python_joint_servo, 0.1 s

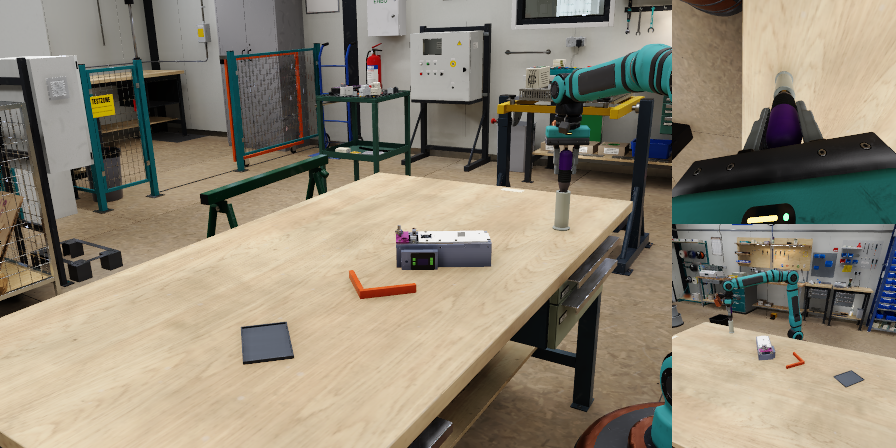R joints 56 5 96 -1 78 19, 421 -544 934, 0 -1 -100, 97 25 0, 34. Base. Camera 190 1312 1361, 44 -85 -30, -89 -45 -5
arm.servo_j([0.982, 0.092, 1.683, -0.018, 1.363, 0.338])
arm.gripper.move(0.034)
base.move(0.000, 0.000, 0.000)

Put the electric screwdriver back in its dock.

arm.servo_j([0.982, 0.094, 1.697, -0.018, 1.347, 0.337])
arm.gripper.move(0.001)
